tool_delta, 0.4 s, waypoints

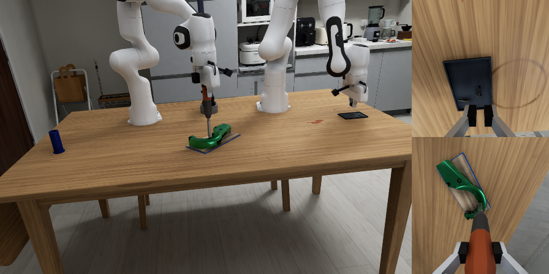R -14 283 1129, 1 100 -1, 34 -1 -94, 30. L 699 463 1413, 0 100 1, 1 -1 100, 10. Camera 519, -3 38 92, 100 7 0

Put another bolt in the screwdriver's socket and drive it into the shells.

R500500503500500500470 L500500500
